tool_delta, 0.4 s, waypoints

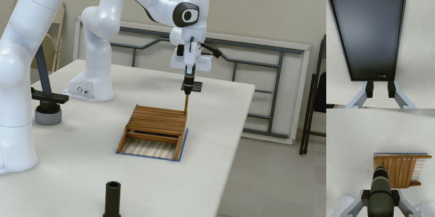R 138 497 1834, 0 100 0, -14 0 -99, 37. L 189 712 2483, 0 100 0, -99 0 11, 25. Camera 751, 3 34 94, 100 -8 0

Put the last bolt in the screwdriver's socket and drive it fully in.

R500500498500500500465
